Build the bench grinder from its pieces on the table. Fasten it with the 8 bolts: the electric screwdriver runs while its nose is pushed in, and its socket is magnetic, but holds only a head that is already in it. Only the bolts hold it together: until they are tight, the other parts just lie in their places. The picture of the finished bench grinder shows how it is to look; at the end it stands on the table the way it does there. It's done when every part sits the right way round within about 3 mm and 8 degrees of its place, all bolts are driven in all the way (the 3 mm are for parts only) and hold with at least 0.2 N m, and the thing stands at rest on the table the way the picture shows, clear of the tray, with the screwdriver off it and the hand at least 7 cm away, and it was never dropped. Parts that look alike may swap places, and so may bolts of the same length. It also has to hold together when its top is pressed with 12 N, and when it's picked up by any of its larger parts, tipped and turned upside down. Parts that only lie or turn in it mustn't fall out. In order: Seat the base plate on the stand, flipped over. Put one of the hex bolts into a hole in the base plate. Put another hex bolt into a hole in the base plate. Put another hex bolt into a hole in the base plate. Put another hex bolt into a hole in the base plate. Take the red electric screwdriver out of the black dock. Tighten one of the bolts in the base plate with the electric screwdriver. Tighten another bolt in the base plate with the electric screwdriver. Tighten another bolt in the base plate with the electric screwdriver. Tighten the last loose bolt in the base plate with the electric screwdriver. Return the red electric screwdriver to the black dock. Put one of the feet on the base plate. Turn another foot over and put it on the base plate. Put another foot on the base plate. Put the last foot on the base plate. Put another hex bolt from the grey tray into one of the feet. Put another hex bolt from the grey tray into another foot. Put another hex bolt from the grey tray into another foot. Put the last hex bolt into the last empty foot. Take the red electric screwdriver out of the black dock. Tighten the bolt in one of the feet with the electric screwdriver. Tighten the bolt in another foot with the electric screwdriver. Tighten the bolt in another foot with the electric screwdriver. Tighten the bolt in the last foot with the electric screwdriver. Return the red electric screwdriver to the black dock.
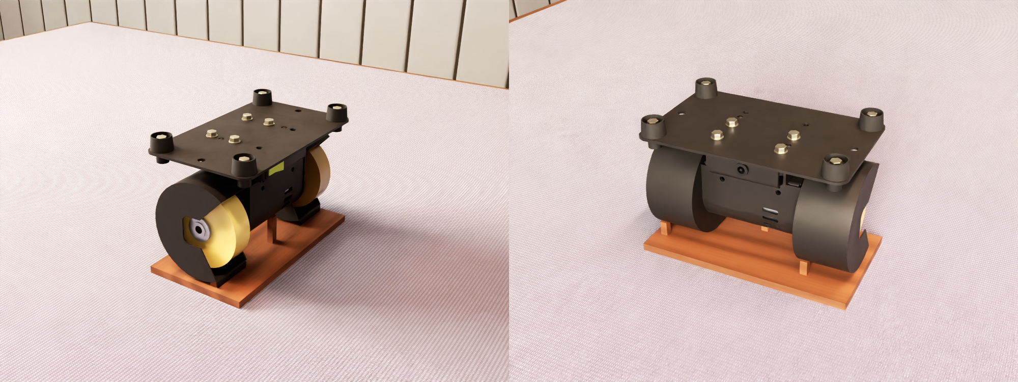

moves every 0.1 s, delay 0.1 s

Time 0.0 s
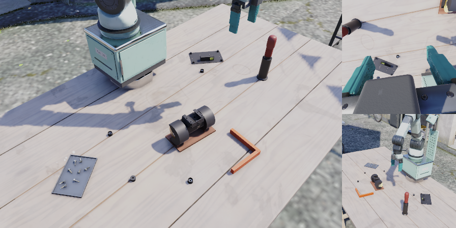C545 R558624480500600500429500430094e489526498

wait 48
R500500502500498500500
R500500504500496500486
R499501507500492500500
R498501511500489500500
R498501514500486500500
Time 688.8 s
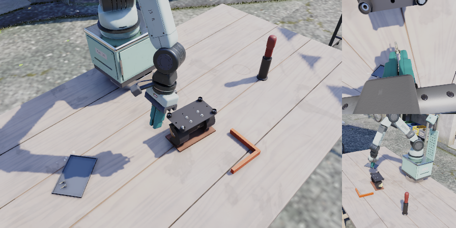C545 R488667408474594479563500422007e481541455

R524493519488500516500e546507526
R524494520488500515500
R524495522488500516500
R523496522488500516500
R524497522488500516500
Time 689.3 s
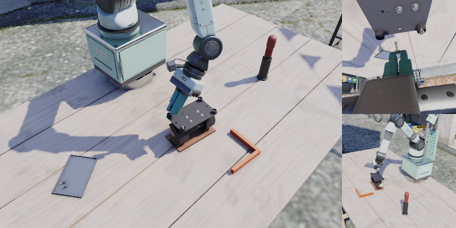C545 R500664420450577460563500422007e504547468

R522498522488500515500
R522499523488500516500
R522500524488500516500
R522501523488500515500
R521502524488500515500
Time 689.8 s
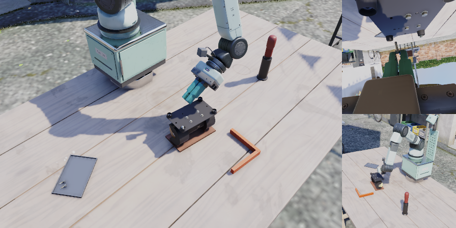C545 R512663432432549445563500422007e523562481

R519502522489500515500
R517503520491500513500
R513503515492500510500
R509502510494500507500
R505501505497500504500
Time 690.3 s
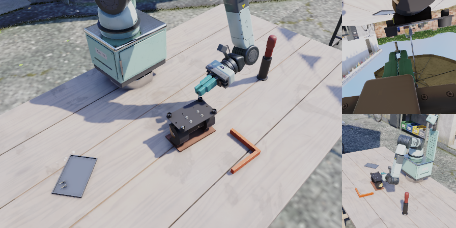C545 R521664443424521439563500422007e533579491

R502500503
hold
R501500500500500500500
hold
R500500500
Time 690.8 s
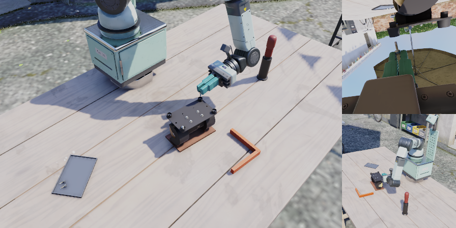C545 R522664444423518438563500422007e534580492

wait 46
R500501500
R499503499
R499504499
R500505499
R500505500
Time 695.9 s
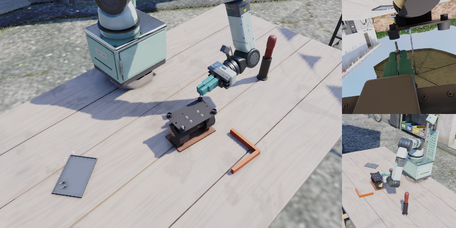C545 R522666443423519438563500422007e534581491

R500505500
R500504500
hold
R500501500
R500501500
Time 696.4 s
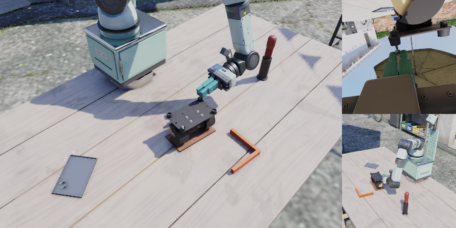C545 R522668443423519438563500422007e535583491

R500502500
R500502500
R500503500
R500504500
R500500500
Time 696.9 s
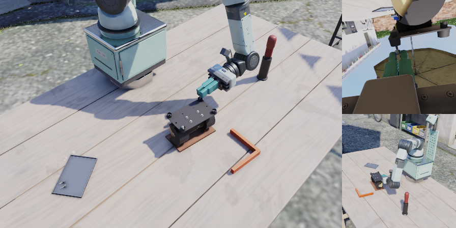C545 R522668443423518438563500422007e535583491

hold
hold
hold
hold
hold
hold
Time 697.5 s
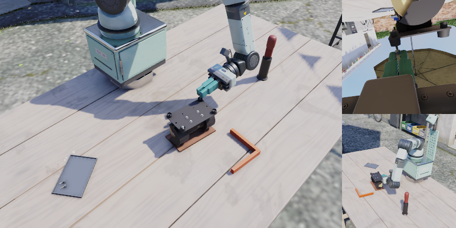C545 R522668443423519438563500422007e535583491

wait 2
R499500500
R498501500
hold
R499502499
hold
R500501499
R501501499
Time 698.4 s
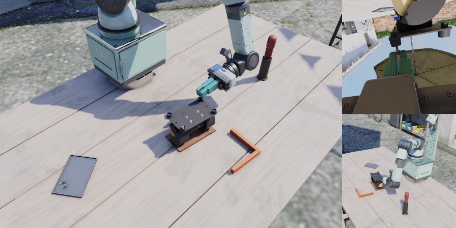C545 R521668443423518438563500422007e535583491

hold
R501501500
R501501501
hold
R501501502
R500501502
R499501502
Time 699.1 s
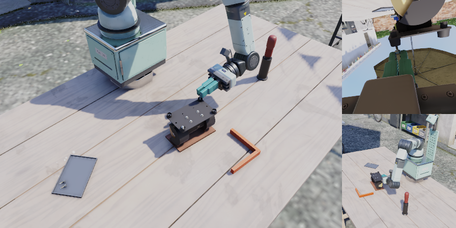C545 R522668444423518438563500422007e535583491

R498501500
hold
R499501499
R499501498
R500501499
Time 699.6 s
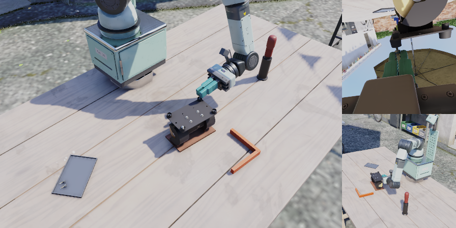C545 R521668444423519438563500422007e535583491

hold
R501501500
R501502499
hold
R501501500
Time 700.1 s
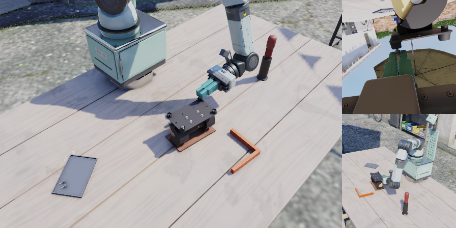C545 R521669443423518438563500422007e535584491

hold
R501501501
R500501501
R500502501
R499501501
